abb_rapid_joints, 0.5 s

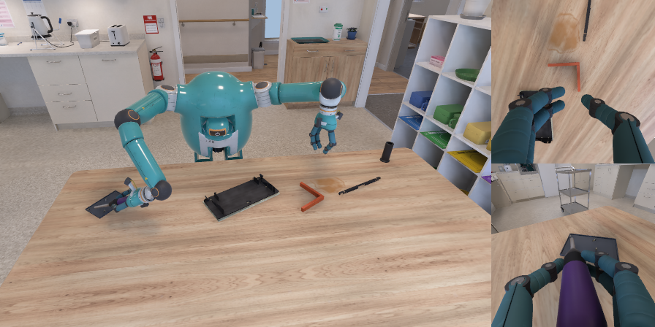R joints 117 50 -122 72 88 -108 -114, 516 -419 832, -36 -82 -46, -91 40 -1, 24, tips 0 -20 144, 12 20 146, -12 22 146. L joints 106 85 -55 87 -80 109 54, 522 379 1022, 0 0 -100, 91 41 0, 24, tips 0 21 145, 12 -20 147, -12 -20 147. Torso joints 386. Base. Camera 1442 -45 1586, -83 12 -55, 14 99 0
T_ROB_R: MoveAbsJ [117.2,50.0,-122.0,72.5,87.7,-108.3,-114.4], vmax, fine, tool0;
T_ROB_R: g_MoveTo 23.6;
T_ROB_R: Set_thumb [0.0,-20.0,143.8];
T_ROB_R: Set_index [11.5,19.6,145.5];
T_ROB_R: Set_middle [-11.5,21.8,145.9];
T_ROB_L: MoveAbsJ [106.4,85.2,-55.2,87.3,-80.0,109.4,54.3], vmax, fine, tool0;
T_ROB_L: g_MoveTo 23.8;
T_ROB_L: Set_thumb [0.0,20.9,145.3];
T_ROB_L: Set_index [11.5,-20.0,146.5];
T_ROB_L: Set_middle [-11.5,-19.8,146.7];
Set_torso [386.0];
Set_base [0.0,0.0,0.0];

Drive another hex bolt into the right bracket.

T_ROB_R: MoveAbsJ [115.9,48.1,-122.3,70.6,87.2,-108.8,-115.3], vmax, fine, tool0;
T_ROB_R: g_MoveTo 9.0;
T_ROB_R: Set_thumb [0.0,7.2,130.7];
T_ROB_R: Set_index [11.5,-1.2,136.8];
T_ROB_R: Set_middle [-11.5,-3.4,134.9];
T_ROB_L: MoveAbsJ [106.5,85.3,-55.1,87.3,-79.9,109.5,54.3], vmax, fine, tool0;
T_ROB_L: g_MoveTo 24.0;
T_ROB_L: Set_thumb [0.0,21.6,145.4];
T_ROB_L: Set_index [11.5,-20.1,146.5];
T_ROB_L: Set_middle [-11.5,-20.6,146.8];
Set_base [0.1,-0.1,0.0];
